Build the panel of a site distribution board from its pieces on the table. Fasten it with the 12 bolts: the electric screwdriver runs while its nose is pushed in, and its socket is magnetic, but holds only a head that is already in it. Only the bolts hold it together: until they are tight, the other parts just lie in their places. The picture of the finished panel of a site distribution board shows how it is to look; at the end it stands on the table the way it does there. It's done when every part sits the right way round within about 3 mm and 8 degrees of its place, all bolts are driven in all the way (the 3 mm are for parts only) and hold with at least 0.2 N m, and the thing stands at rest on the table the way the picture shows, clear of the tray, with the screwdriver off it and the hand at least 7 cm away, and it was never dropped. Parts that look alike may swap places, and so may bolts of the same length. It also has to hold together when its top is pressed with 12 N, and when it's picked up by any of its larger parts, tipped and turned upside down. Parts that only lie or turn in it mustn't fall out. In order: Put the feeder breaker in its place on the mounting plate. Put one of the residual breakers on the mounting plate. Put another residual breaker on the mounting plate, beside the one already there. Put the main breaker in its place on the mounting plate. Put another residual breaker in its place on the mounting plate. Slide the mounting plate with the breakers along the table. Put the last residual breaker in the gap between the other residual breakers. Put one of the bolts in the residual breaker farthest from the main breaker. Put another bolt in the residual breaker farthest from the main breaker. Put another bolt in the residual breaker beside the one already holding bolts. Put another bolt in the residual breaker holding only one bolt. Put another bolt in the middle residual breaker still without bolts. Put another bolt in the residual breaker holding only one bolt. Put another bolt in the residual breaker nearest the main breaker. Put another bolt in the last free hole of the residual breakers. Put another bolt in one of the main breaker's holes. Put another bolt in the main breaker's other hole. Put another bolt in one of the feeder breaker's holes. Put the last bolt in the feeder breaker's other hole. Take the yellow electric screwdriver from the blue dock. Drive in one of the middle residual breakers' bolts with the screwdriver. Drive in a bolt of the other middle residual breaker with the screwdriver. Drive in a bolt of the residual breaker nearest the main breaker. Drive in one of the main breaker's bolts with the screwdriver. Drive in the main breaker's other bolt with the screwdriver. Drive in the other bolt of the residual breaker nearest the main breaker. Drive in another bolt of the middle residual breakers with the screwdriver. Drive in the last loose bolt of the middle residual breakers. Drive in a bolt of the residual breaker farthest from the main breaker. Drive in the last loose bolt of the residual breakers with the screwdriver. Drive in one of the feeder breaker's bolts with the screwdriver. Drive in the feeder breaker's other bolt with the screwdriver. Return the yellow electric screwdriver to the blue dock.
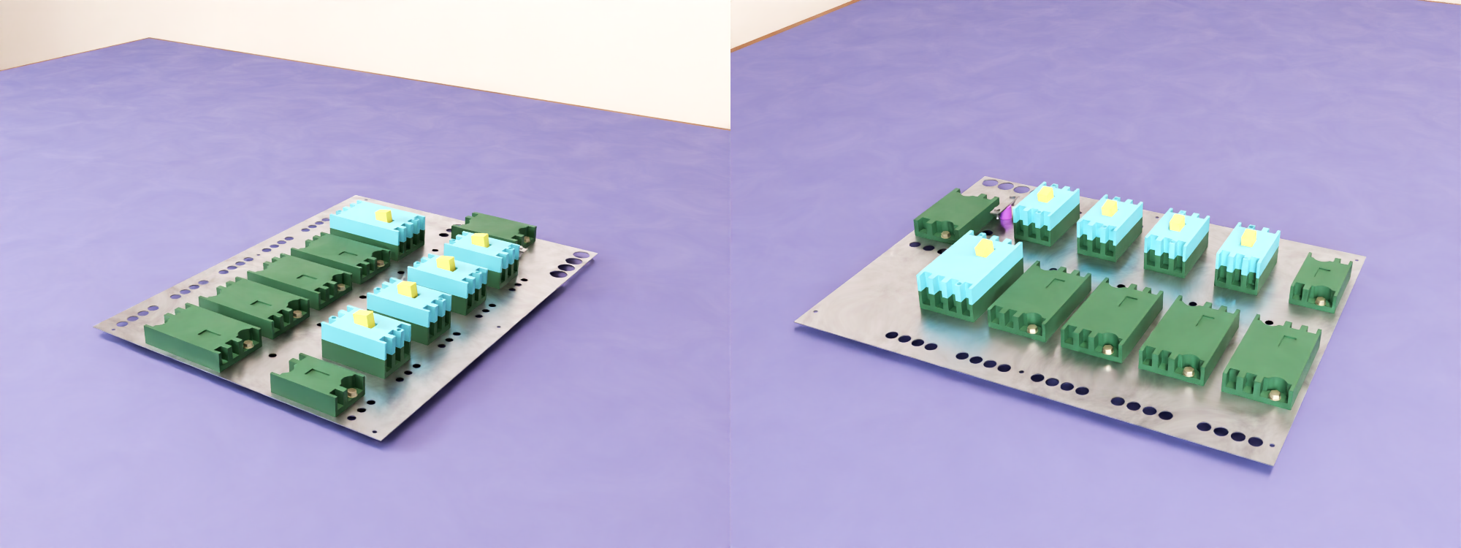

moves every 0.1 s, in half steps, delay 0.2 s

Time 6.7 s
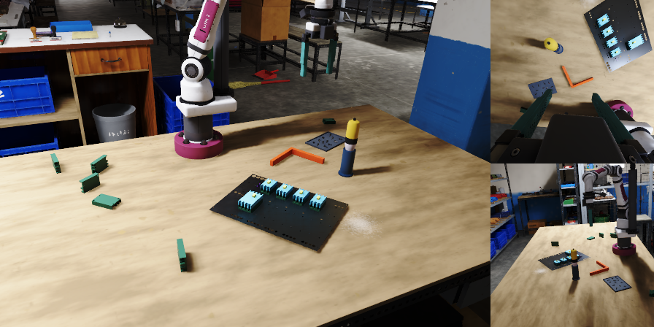C527 R552574548502600501409502458080

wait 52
R501502504
R504506511
R510518528501502497500
R517530551503504497500
R524540570505506496500
R528548581507508496500
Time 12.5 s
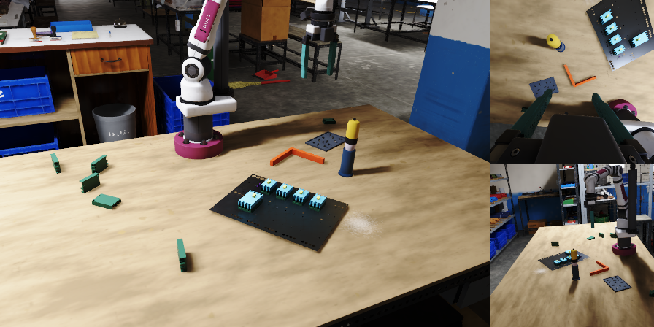C527 R554578554503600501409503460080

R529550587507510496500
R530550589508510497500
R532550588509510497500
R533552590509510497500
R533552590509512497500
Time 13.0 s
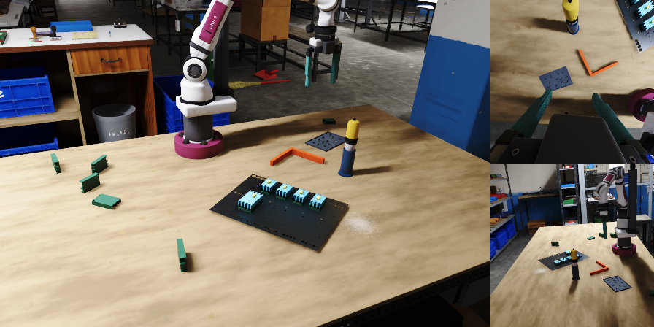C527 R562591577505600506405507468080

R534550588509514497500
R532550588510514499500
R533550590513514500500
R533550590513516500500
R531550591511516501500
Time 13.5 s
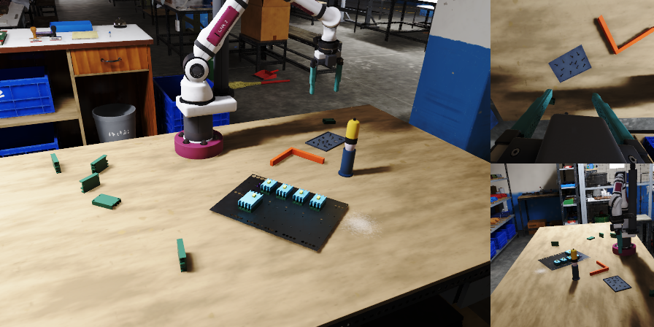C527 R571605601506599513402508481080

R530550589511518501500
R534550588511518501500
R534550588510520503500
R533552590510520505500
R531550587511520502500
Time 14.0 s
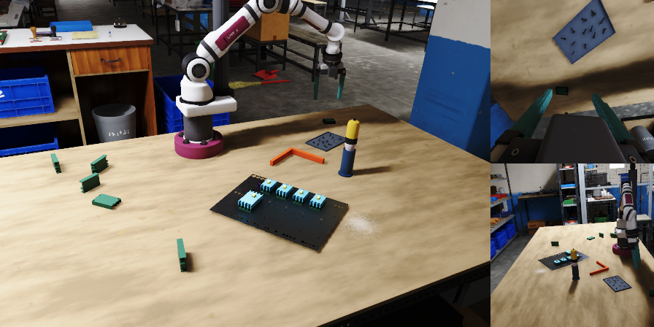C527 R579619625505598519400506498080

R528544577510518503500
R524534559507514502500
R517522539506510500500
R511510520
R505502509
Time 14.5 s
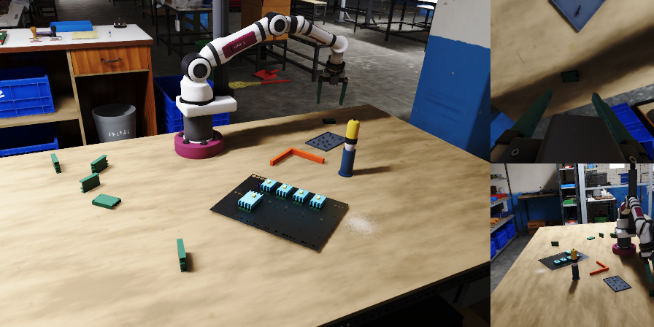C527 R585630642504597524401501513080

hold
R502500499
hold
hold
hold
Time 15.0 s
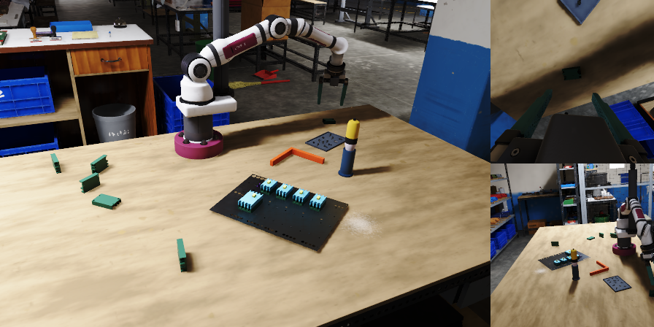C527 R586630643505597525401502513080

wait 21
R500502500500500500483
R499508498500496500500
R500520494500490500500
R502538487500478500500
R502552482500472500500
R503556484500474500500
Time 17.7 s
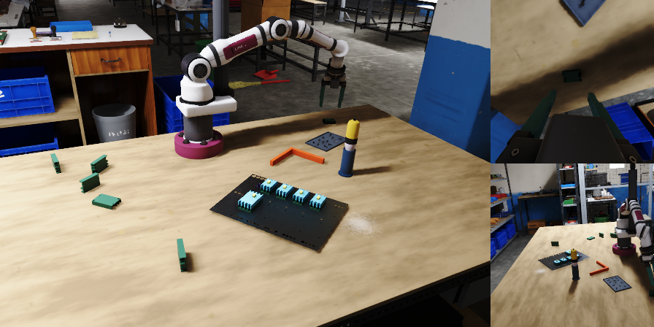C527 R586635642503597526400502504063

R502552489500480500500
R501540497500488500500
R501528502
R501518502
R501510502
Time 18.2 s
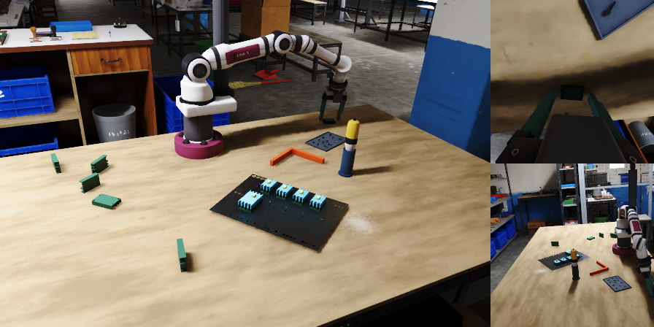C527 R586647640498597526401501489063

hold
hold
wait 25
R500500500500500500460
R500500500500500500460
R500500500500500500460
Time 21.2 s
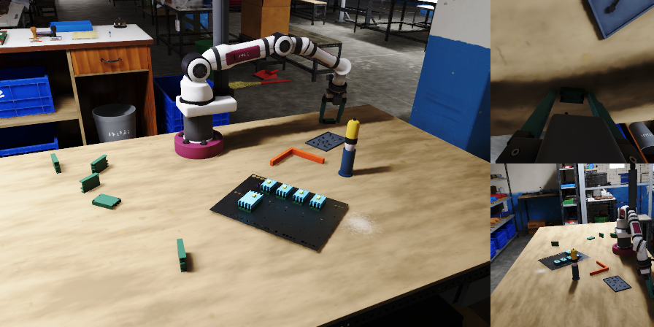C527 R586648640499597526401502489063

R500500500500500500460
R500500500500500500460
R500500500500500500490
R500500500500500500490
R500500500500500500490
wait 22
R500496500
R500490500
R498476494500502500500
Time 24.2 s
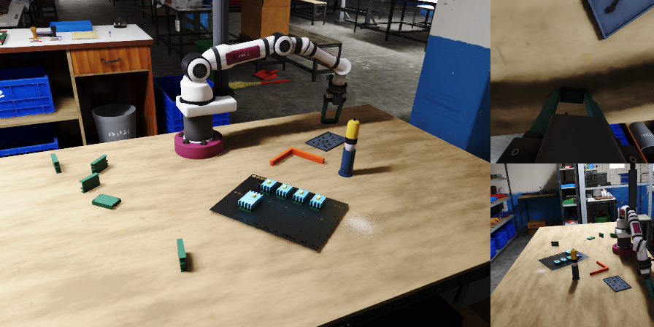C527 R586648640499597526401502489047

R497462484500504500500
R495444468500510500500
R492434452499516503500
R488426441497518503500
R488422434497522503500
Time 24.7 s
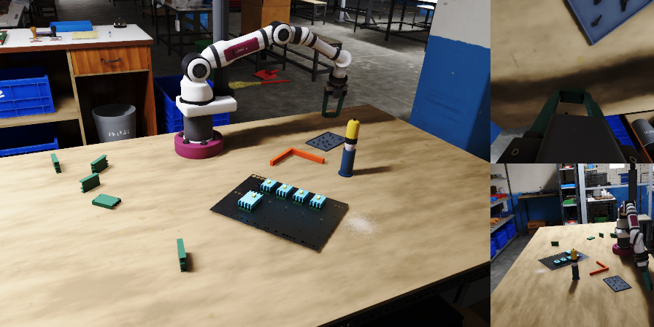C527 R586636633501596526400502497047

R488424428499524503500
R490426425497524503500
R489426424496526501500
R488428422496528501500
R488430420497530503500
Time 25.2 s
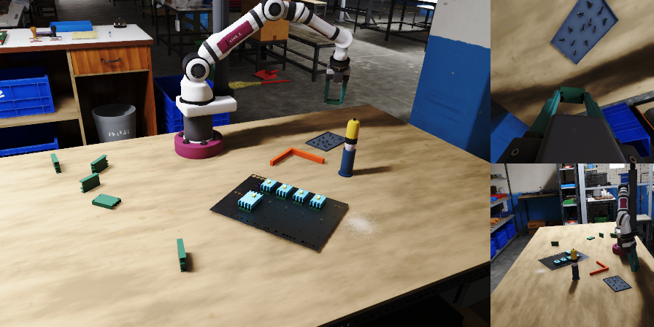C527 R583616614507597524402502519047

R488430420497530503500
R488434420499530503500
R488440420499532503500
R488454413496534501500
R486470403496538501500
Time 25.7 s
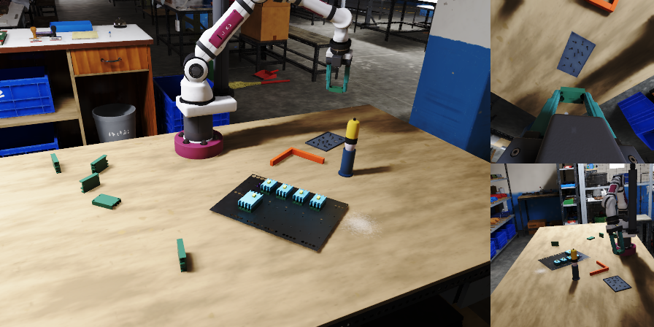C527 R579597592512597521411501546047

R484482398499540503500
R484490396499542503500
R485496393496544501500
R485498393496544501500
R487498393498544501500
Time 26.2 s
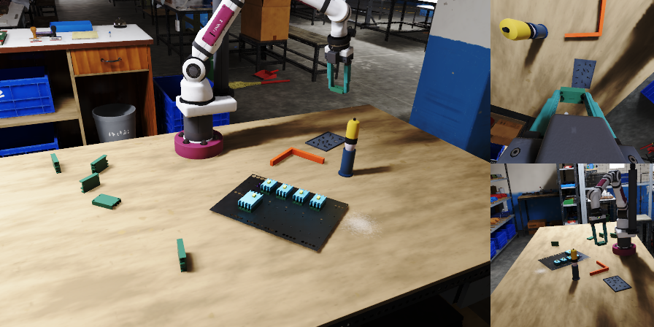C527 R575593565518597515434501575047

R488498394498544501500
R486496395496544501500
R486496395496544501500
R486502395497544499500
R486512397497542499500
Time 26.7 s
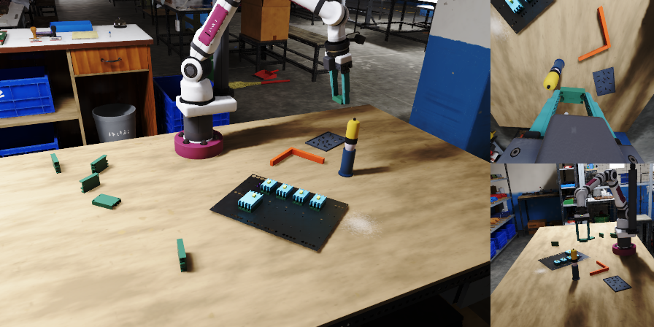C527 R570592537522597506469501595047

R486528403497540499500
R486544410497536499500
R488558413498534501500
R488566413498534501500
R488568415497532499500
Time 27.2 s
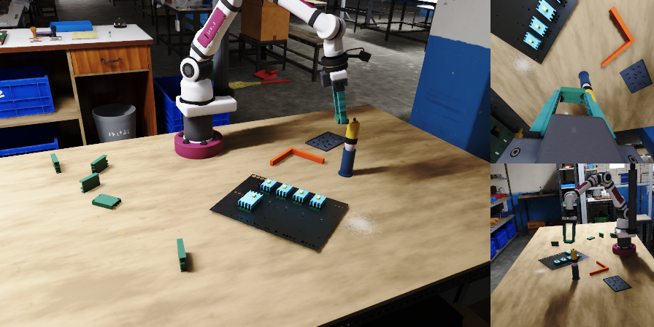C527 R566601512524597498504501600047

R489568417497530499500
R487568418497530499500
R488570420496530499500
R489574424495528497500
R490576427497526497500
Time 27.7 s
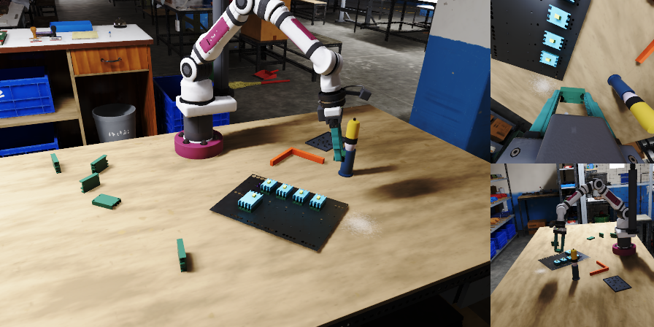C527 R563619490522597492532501595047

R491574436497524499500
R492572444497520499500
R495564460497514499500
R498552475497508499500
R498538488
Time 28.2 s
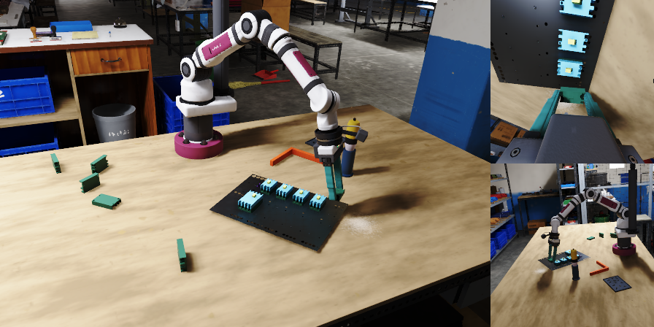C527 R560640474521597486550501587047

R501522496
R501510497
hold
hold
hold
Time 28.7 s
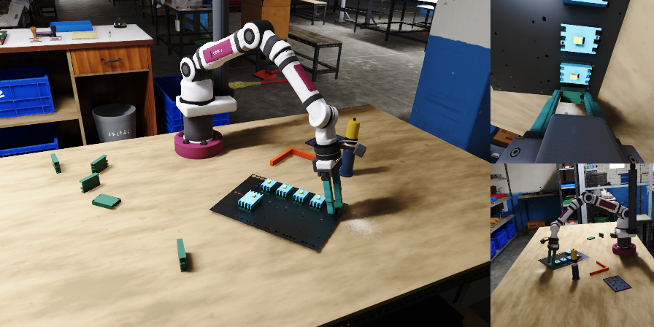C527 R560644473521597485551502586047

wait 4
R501502502
R501504502
R501506502
R501508502
R501510502
R500508500
hold
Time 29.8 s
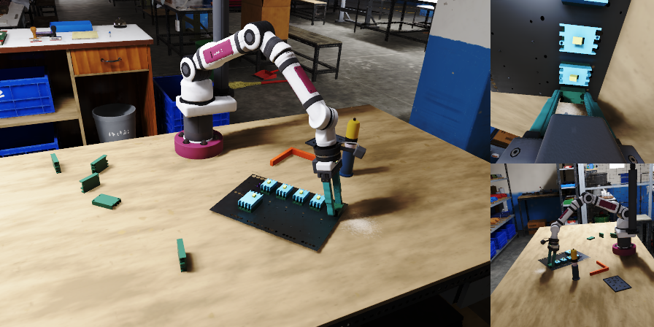C527 R560646474521597485551502586047

hold
hold
hold
hold
hold
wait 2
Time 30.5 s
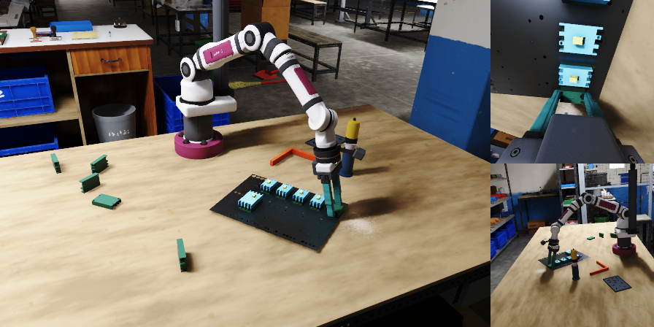C527 R560646473522597485551502586047

hold
R501504502502500499514
R501504502502500499508
hold
hold
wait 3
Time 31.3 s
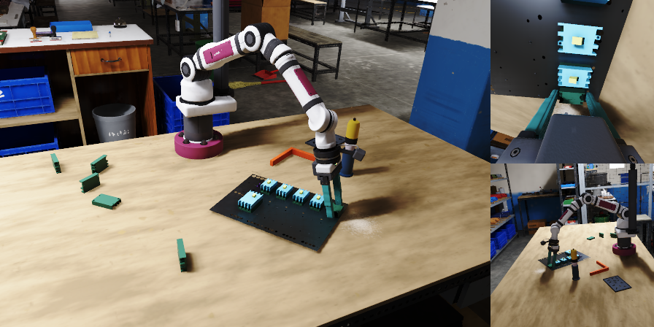C527 R560647474522597486551501586055

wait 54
R500498500
R500494500
R499486498
R497474497498500501500
R493466492495496504525
R480462477491492510500
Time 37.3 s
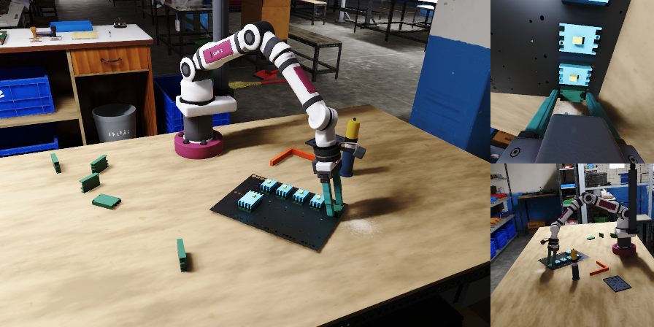C527 R560643473522597485551502586055

R461460460486486513500
R443462445481480519500
R432468436479476526500
R424472433479472530500
R421474434480472534500
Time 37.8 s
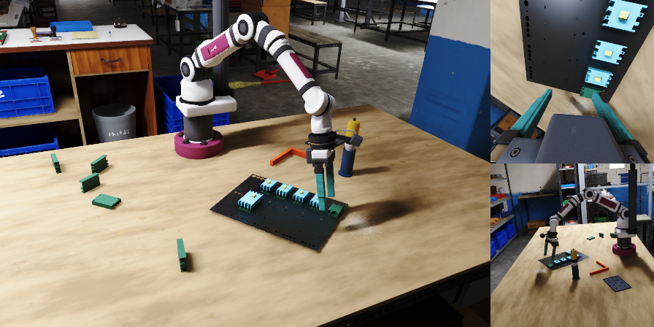C527 R549633462511596474536520591080

R418478437483474537500
R416482440486474539500
R411484442489474542500
R407486445493476542500
R407488449498476543500
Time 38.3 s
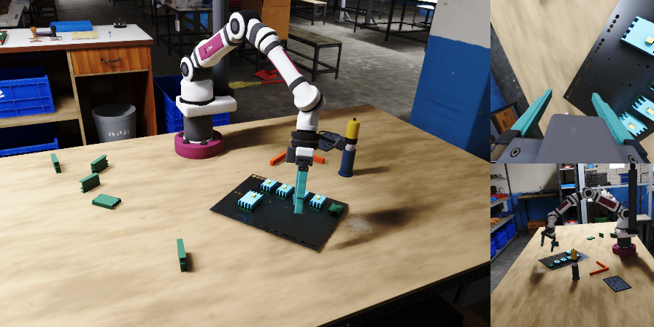C527 R527627445488591461501539592080

R404488454501476546500
R402492459503478547500
R401496462507478546500
R400498466512480547500
R399500471515482545500
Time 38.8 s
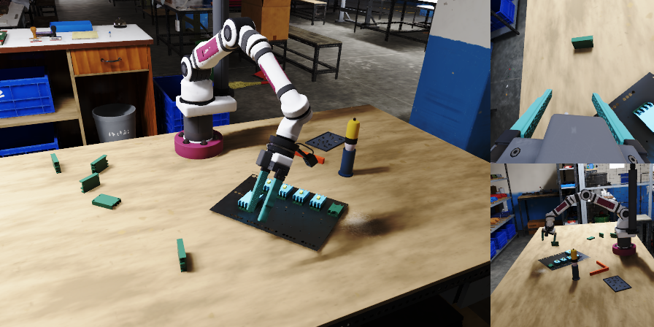C527 R499625432460581458464528589080

R407504474516484541500
R423504479516488535500
R447504488510492524500
R470504493507496515500
R489502498
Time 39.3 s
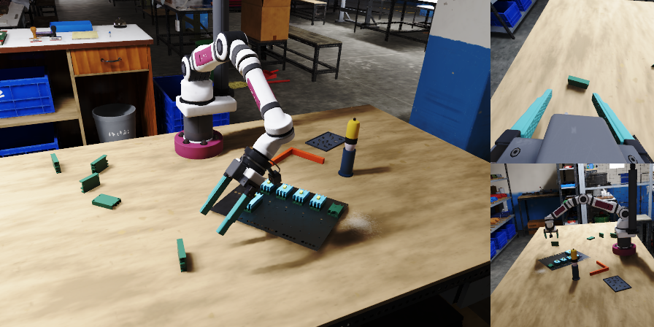C527 R479625427441572462449504586080

hold
R500500500
hold
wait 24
R496502499501502496500
R492506496503504490500
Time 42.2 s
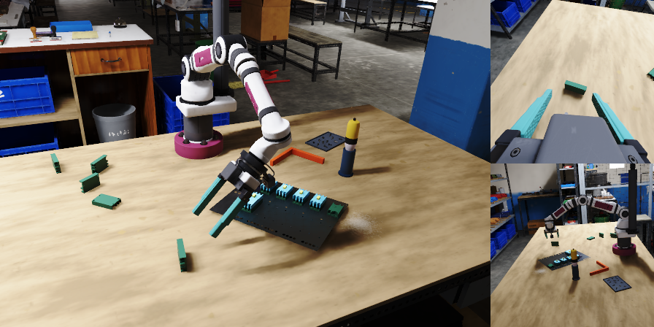C527 R479626426440571462448502586080

R483516493509510478500
R473524490516516465500
R466530488519520458500
R464534487520522453500
R467538490518520458500
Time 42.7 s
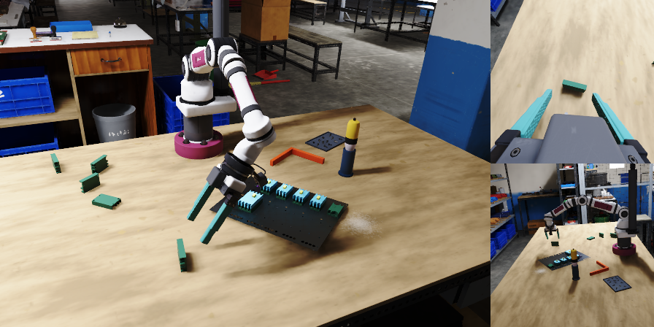C527 R473630424456587477460504591080

R475538494513514470500
R482538496507508483500
R489536498
R495530497
R497526497
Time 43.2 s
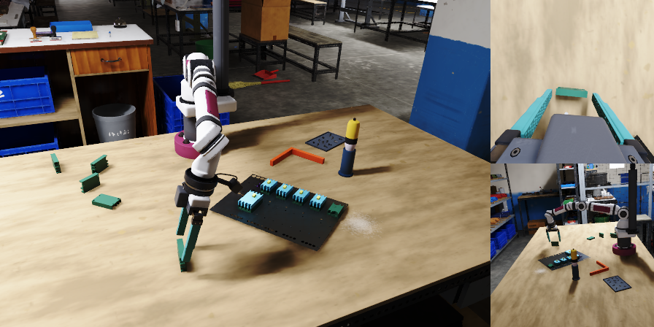C527 R466641423476597491471502596080

R497518499
R498510501
hold
hold
hold
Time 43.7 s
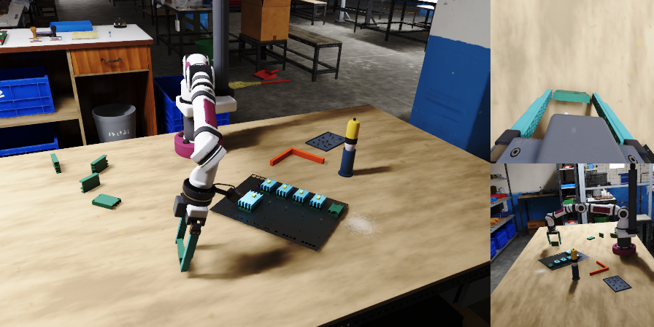C527 R466645422475596490471502596080

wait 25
R500500500500500500460
R500500500500500500460
R500500500500500500460
R500502500500500500490
R500502500500500500490
R500502500500500500490
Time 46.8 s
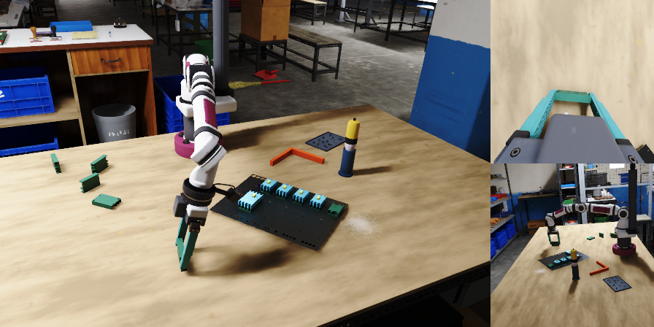C527 R466645422475596490471502596065

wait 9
R500498500
R501494502
R507486515500504500500
R518482534500508500500
R527486556502510499500
R538494576502514499500
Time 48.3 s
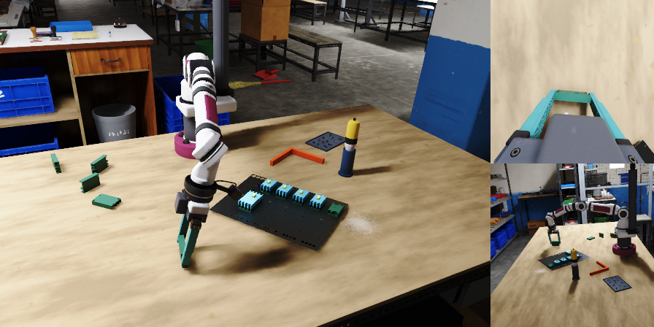C527 R468643426475596490474503596065

R539502578502514499500
R535508566503512501500
R524512547503508501500
R513516525502506499500
R506514511
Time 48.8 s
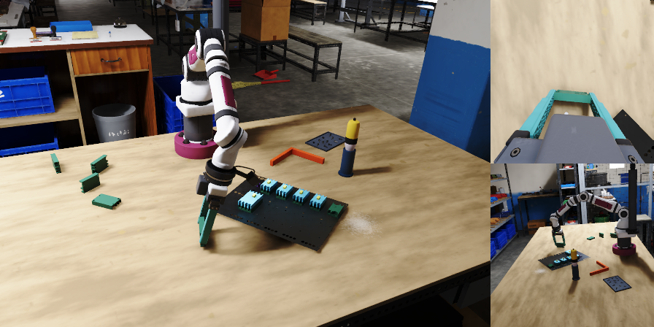C527 R476643443474596493484503599065

R503508503
hold
hold
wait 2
R501504502499500498515
hold
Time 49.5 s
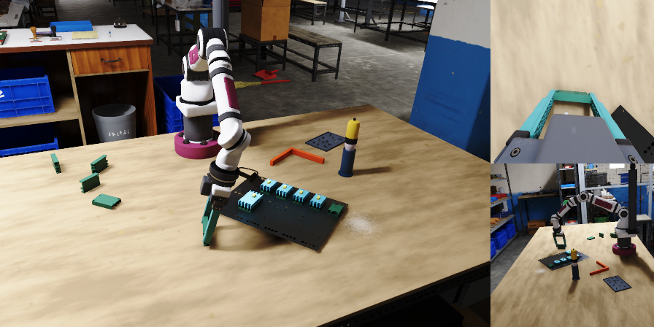C527 R477645444474596494485502599065

hold
hold
hold
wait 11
R502500499501500497500
R501500497502500493500
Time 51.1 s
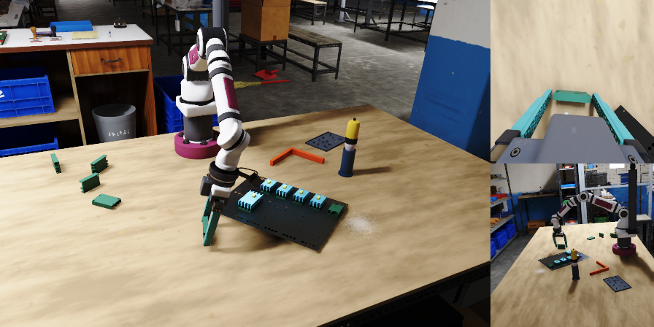C527 R477645444475597494485502599080

R499500498504500480500
R500500500506500466500
R500500500508500455500
R499498498509500446500
R501498497508500442500
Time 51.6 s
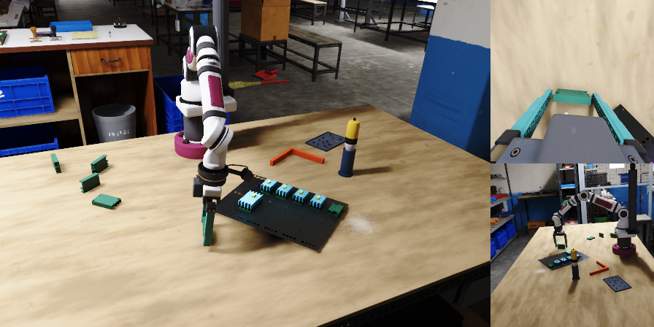C527 R477646444497600498485501599080

R502500499507500441500
R500502500509500440500
R500500500509500440500
R500502500509502440500
R498502501507502441500
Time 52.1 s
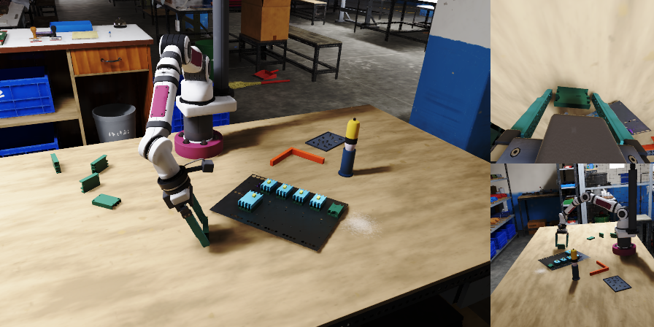C527 R477646444554584507486501599080

R499502503509500444500
R501502502509500451500
R503504501506500462500
R503504501502500476500
R501502502502502487500
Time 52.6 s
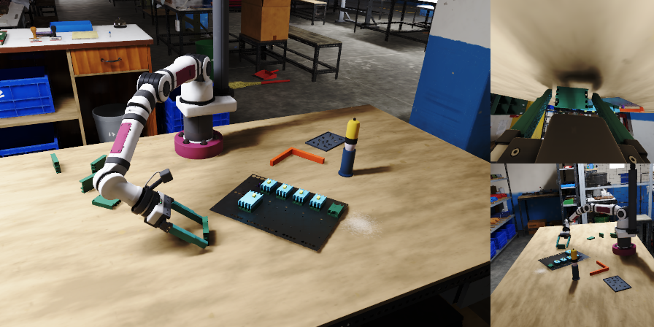C527 R477646444584553512486500599080

hold
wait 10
R500500500500500500460
R500500500500500500460
R500500500500500500460
hold
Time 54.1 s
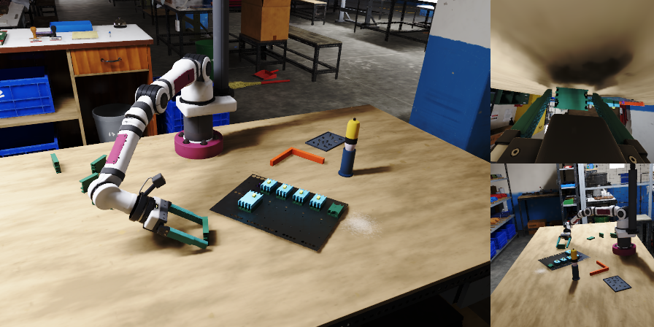C527 R477647444586550511487500599080

R500500500500500500460
R500500500500500500490
R500500500500500500490
R500500500500500500490
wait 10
R503496501501500502500
R505488503504500505500
R511478509511500513500
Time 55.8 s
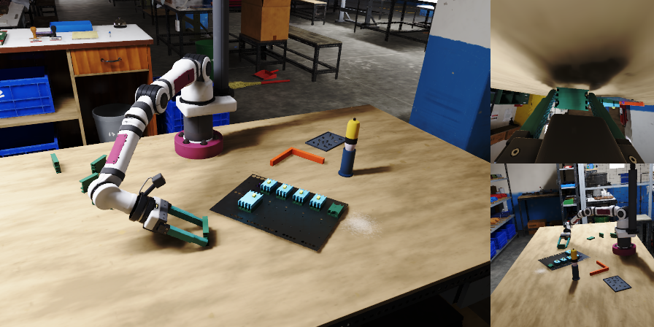C527 R477646444586551511487500599064

R519470519517500526500
R530466528525500542500
R543466534532502557500
R551470538533506565500
R554476541530510570500
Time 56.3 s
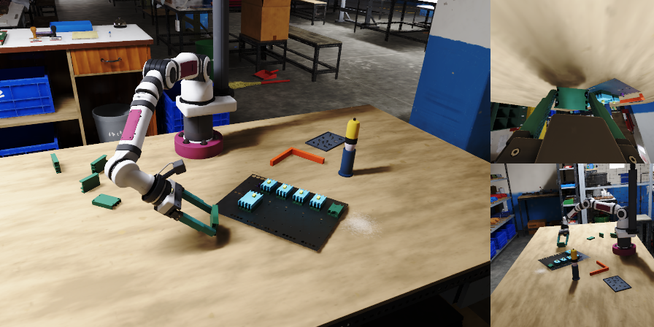C527 R484639450567571521492478597064

R554482541524512572500
R556486540516514573500
R556492542510514573500
R557496544503514573500
R555502543495516573500
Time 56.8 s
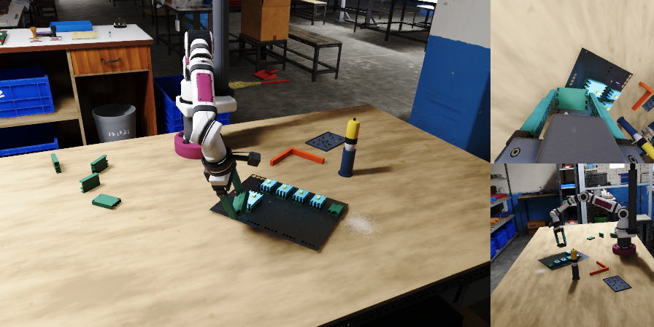C527 R498635461513594532525466591064

R552510542490516571500
R546520537486514560500
R537530530486510547500
R523534518491504529500
R512534511494502515500
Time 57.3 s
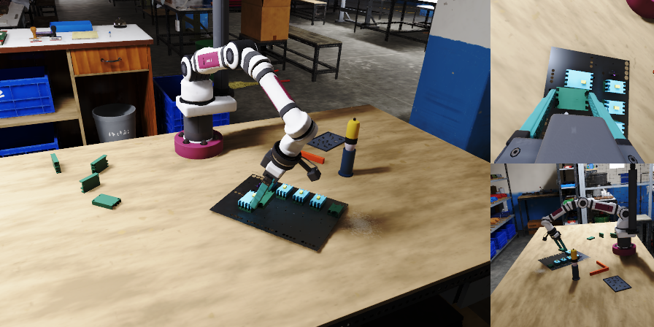C527 R511638472461589525549497587064

R505524503
R502514499
hold
R500502500
hold
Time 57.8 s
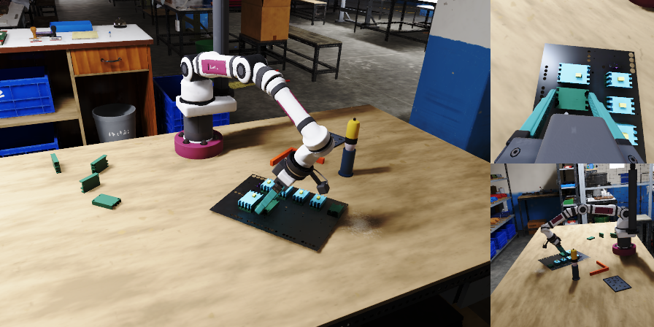C527 R513643473456587523550502587064

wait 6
R500502500
R500504500
R498506501
R498508501501500502500
R500508500
